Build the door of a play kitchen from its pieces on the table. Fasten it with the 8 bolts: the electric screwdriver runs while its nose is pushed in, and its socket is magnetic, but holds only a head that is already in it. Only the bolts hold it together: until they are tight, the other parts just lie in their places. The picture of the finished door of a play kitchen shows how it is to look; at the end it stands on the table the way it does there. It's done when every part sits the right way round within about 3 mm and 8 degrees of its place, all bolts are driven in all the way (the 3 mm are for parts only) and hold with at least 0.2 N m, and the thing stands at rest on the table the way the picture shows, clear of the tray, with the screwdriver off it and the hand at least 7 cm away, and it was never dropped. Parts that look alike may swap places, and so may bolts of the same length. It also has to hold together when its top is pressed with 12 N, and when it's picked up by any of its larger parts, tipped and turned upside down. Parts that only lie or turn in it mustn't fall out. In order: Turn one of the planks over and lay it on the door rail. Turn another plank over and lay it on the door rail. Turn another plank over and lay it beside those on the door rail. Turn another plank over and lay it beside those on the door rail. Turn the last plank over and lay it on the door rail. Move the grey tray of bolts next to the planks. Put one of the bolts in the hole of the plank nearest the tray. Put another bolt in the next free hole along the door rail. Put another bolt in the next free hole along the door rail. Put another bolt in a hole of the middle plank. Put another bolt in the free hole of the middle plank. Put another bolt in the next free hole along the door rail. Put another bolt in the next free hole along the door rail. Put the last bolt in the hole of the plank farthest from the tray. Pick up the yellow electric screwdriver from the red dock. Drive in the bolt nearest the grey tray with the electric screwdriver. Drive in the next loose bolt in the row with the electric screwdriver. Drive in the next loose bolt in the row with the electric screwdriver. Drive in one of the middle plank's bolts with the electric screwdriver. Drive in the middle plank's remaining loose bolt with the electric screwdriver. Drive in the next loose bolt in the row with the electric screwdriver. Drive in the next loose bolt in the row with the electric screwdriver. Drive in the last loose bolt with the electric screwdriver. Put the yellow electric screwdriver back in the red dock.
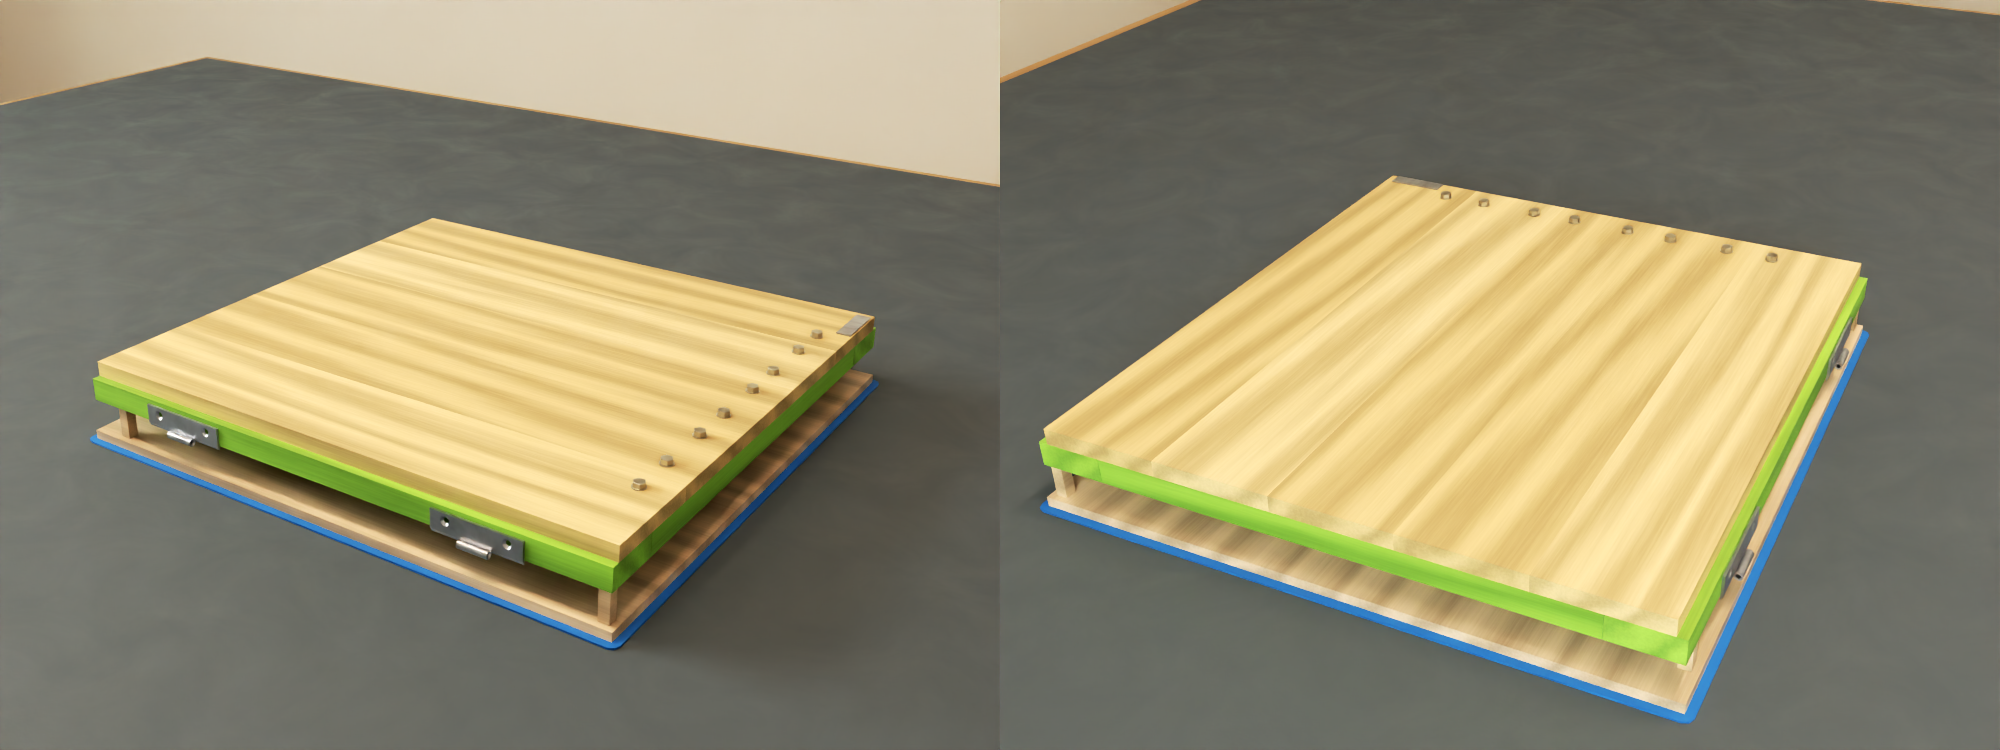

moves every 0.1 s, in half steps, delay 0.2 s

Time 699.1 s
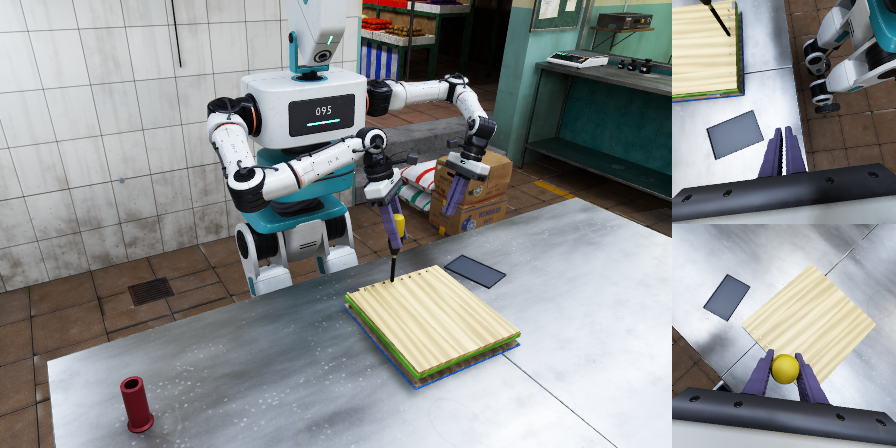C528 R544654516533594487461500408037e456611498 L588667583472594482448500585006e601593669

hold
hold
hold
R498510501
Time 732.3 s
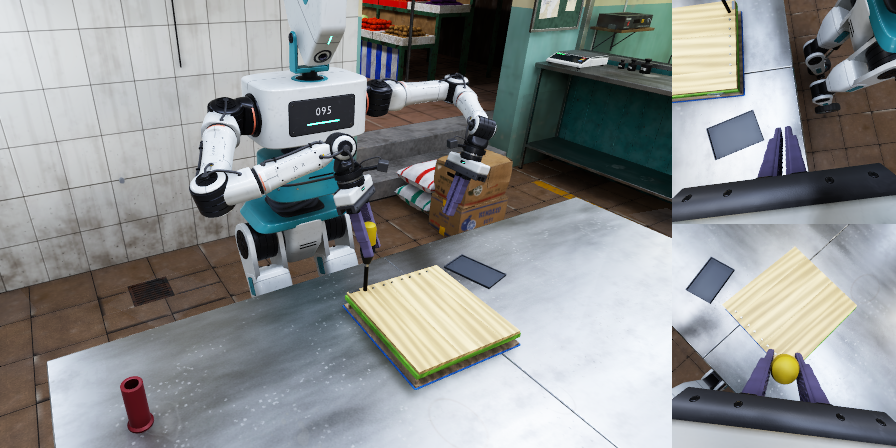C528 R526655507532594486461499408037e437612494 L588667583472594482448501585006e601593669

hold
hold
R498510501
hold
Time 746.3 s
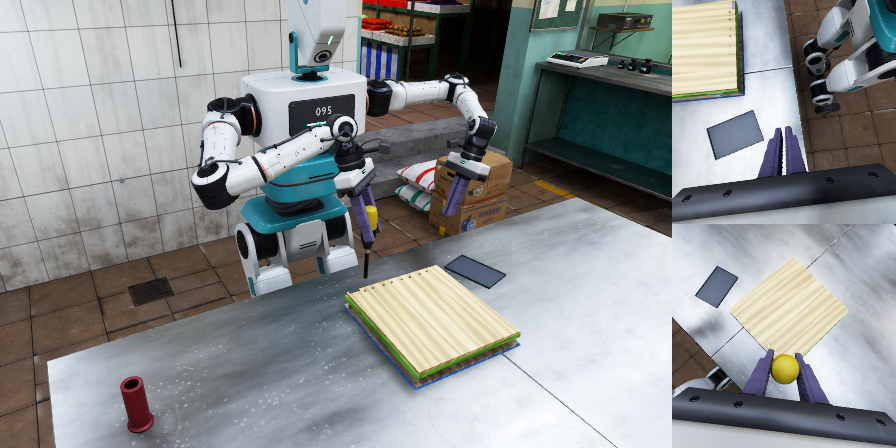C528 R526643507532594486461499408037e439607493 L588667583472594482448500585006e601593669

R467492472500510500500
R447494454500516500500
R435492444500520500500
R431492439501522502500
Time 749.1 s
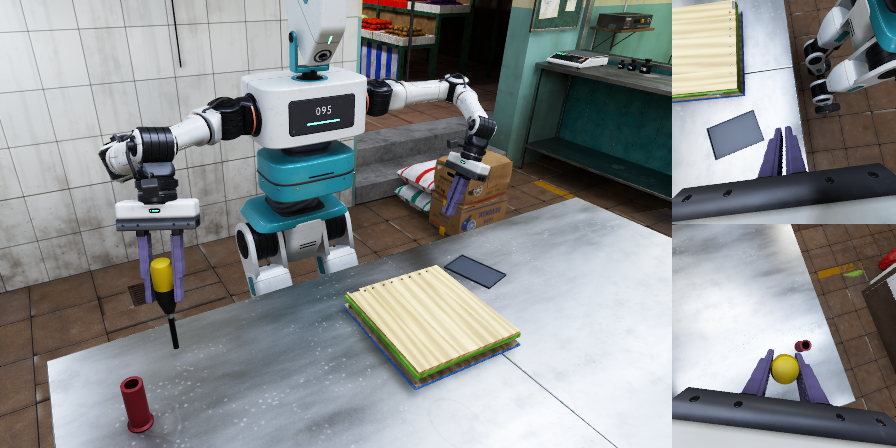C528 R425631421501594466400500495037e389596503 L588667583472594482448501585006e601592669

R442500452499518503500
R458510465499514503500
R477514479498508501500
R490514491
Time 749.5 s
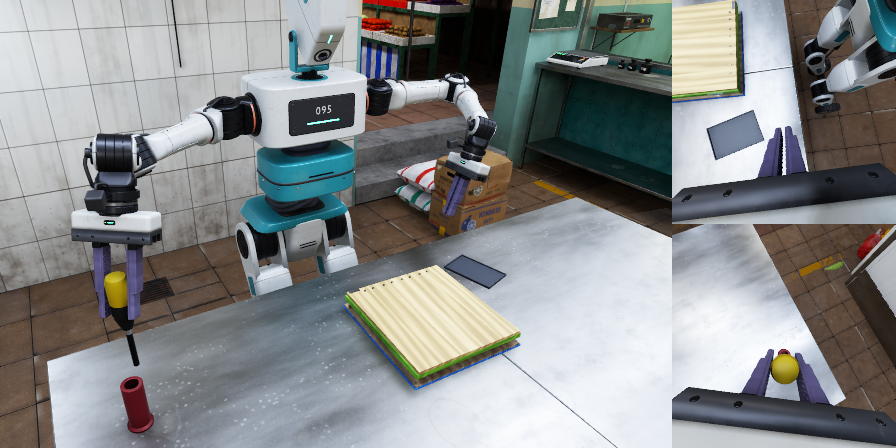C528 R412632410496594466400499509037e394594500 L588667583472594482448500585006e601592669

R499516498
R501520502
R501532502
R501546502
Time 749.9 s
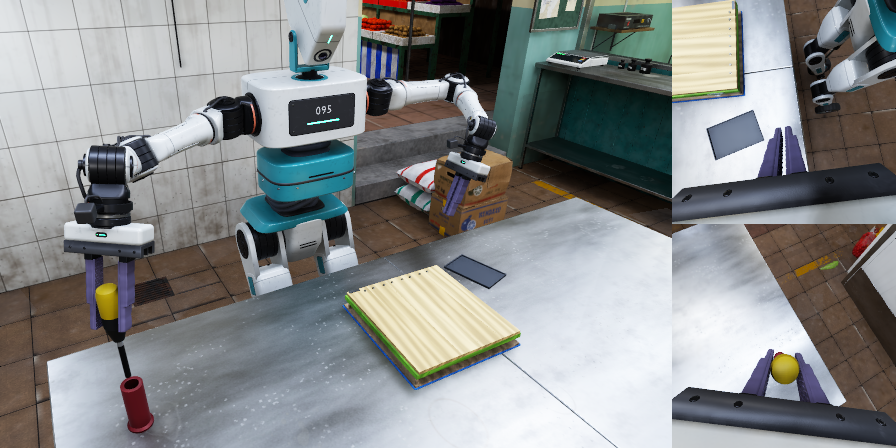C528 R411636409496594466401499511037e394595500 L588667583472594482448500585006e601592669

R501558502
R499562503
R500560500
R502556499
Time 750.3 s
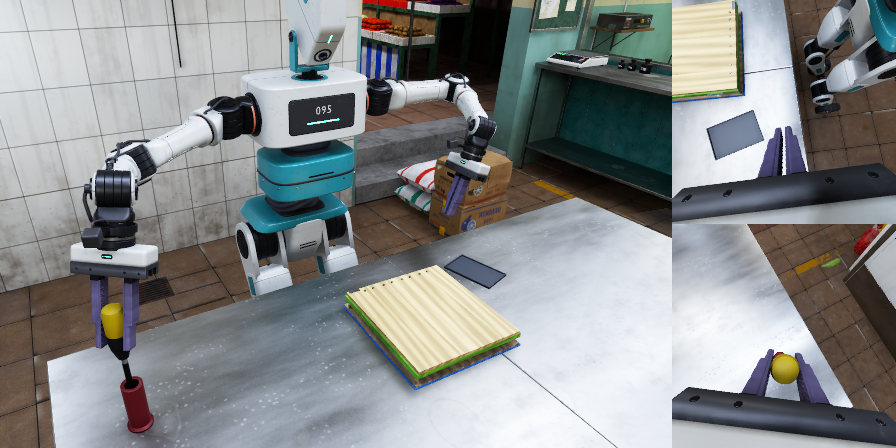C528 R411649409496594466401499511037e391601502 L588667583472594482448500585006e601592669

R502548499e497510503
R500540500
R498528501
R501518502
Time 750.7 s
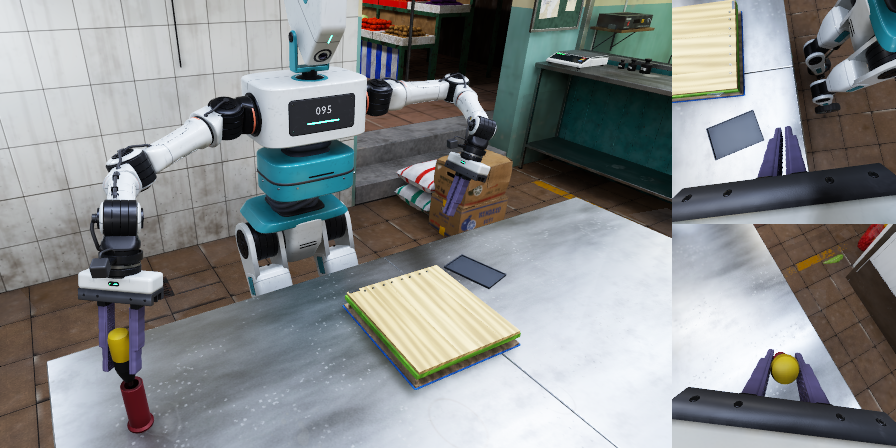C528 R411660409496594466401499510037e391604503 L588667583472594482448500585006e601593669

R501510502
R500508500500500500527
R500504500
hold
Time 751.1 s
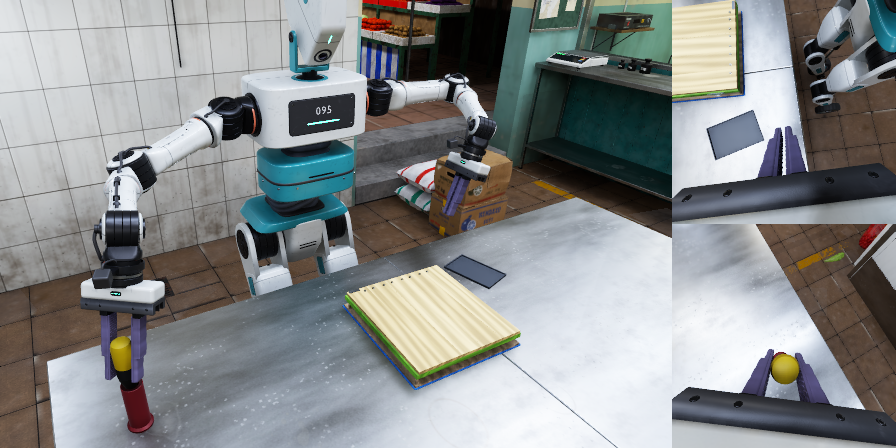C528 R411664409496594466401500510037e391605503 L588667583472594482448500585006e601593669

hold
hold
hold
hold
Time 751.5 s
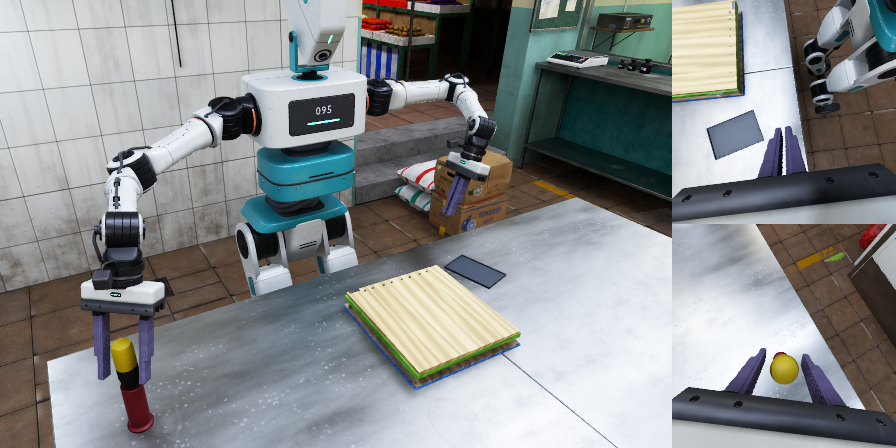C528 R411664409496594466401500511064e391605503 L588667583472594482448500585006e601593669

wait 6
R500490504
R501474508
R501450513
R501430519
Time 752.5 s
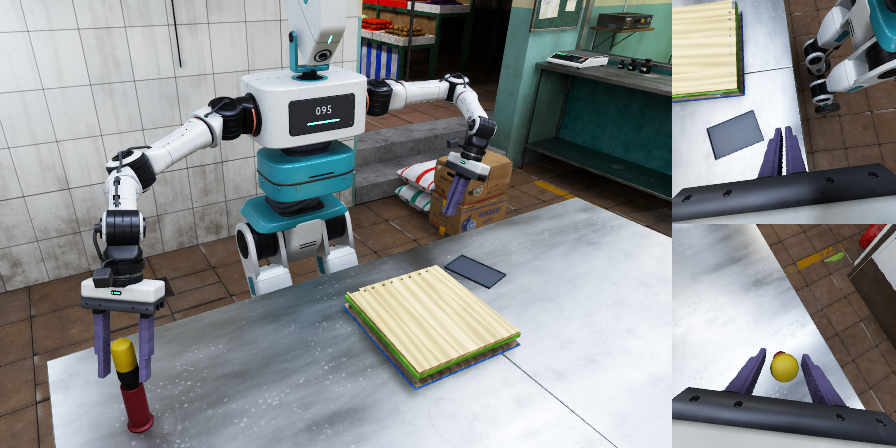C528 R411662410496594466401499510064e390605503 L588667583472594482448500585006e601593669

R502422521
R502422523
R503440518
R501460513
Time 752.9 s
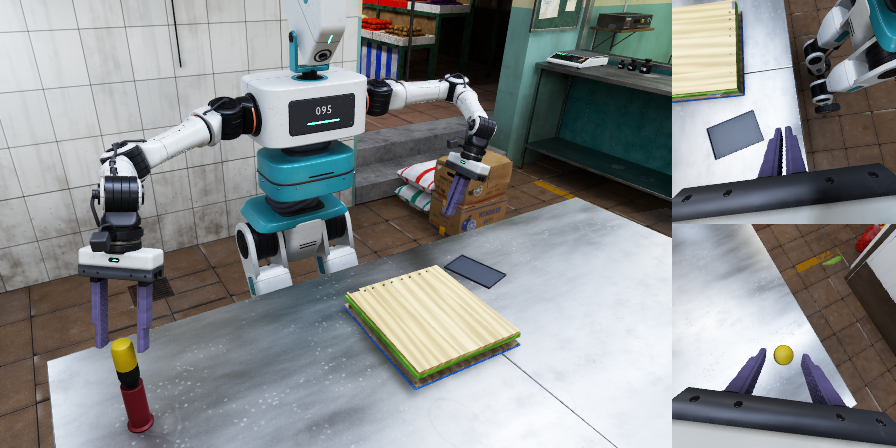C528 R411645415496594466401499510064e387600505 L588667583472594482448500585006e601593669

R500480506
hold
hold
hold
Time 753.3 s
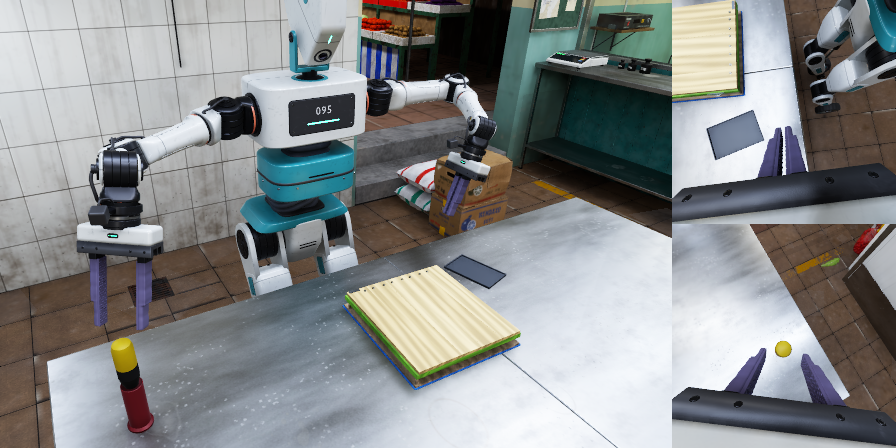C528 R411639416496594466401499511064e386598505 L588667583472594482448500585006e601593669

hold
hold
hold
hold
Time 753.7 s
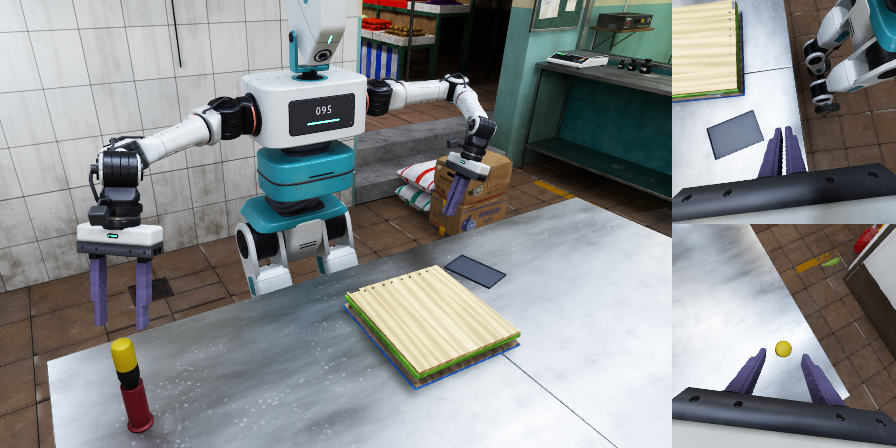C528 R411639416496594466401499511064e386598505 L588667583472594482448500585006e601593669

hold
hold
hold
hold
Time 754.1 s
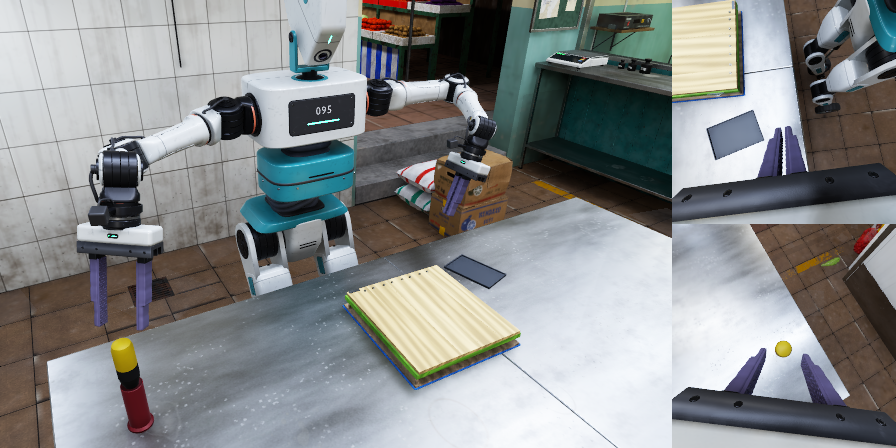C528 R411639416496594466401499511064e386598505 L588667583472594482448500585006e601593669

done
